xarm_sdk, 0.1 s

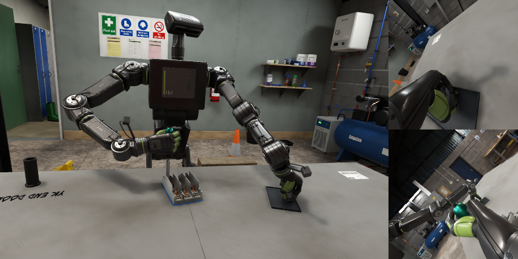R 380 -35 199, -67 73 9, 74 66 14, 0, tips 35 64 103, 20 38 68, 6 36 67, -9 33 63, -22 31 61. L 589 344 1, 0 0 -100, 36 -93 0, 0, tips 18 -40 104, 19 -55 107, 7 -45 65, -10 -42 58, -22 -41 52. Base. Camera 1237 -176 441, -94 22 -25, 21 98 6
right.set_servo_cartesian([380.1, -34.6, 198.5, 58.0, -80.5, -105.8])
right.set_gripper_position(0)
right.move_thumb(34.7, 63.8, 102.7)
right.move_index(20.0, 37.9, 67.5)
right.move_middle(5.6, 36.4, 67.4)
right.move_ring(-9.1, 32.8, 63.0)
right.move_little(-21.7, 31.3, 60.6)
left.set_servo_cartesian([589.4, 344.4, 0.9, -179.8, -0.2, 21.0])
left.set_gripper_position(0)
left.move_thumb(17.7, -40.1, 104.1)
left.move_index(18.9, -54.7, 106.7)
left.move_middle(6.8, -44.6, 64.6)
left.move_ring(-10.4, -41.7, 57.7)
left.move_little(-21.6, -40.9, 52.3)
base.move(0.0, 0.0, 0.0)

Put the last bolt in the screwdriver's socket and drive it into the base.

right.set_servo_cartesian([380.3, -34.4, 198.8, 59.7, -80.6, -107.5])
right.move_thumb(34.1, 64.3, 102.3)
right.move_index(20.7, 46.7, 57.3)
right.move_middle(5.6, 45.3, 58.3)
right.move_ring(-10.3, 43.7, 53.1)
right.move_little(-21.4, 39.9, 48.3)
left.set_servo_cartesian([585.4, 338.8, 1.1, -179.9, -0.1, 21.0])
left.move_thumb(17.7, -40.8, 104.5)
left.move_index(18.9, -53.0, 106.2)
left.move_middle(6.8, -44.7, 64.6)
left.move_ring(-10.6, -41.9, 57.4)
left.move_little(-21.0, -40.1, 53.1)
base.move(-0.1, 0.2, 0.0)
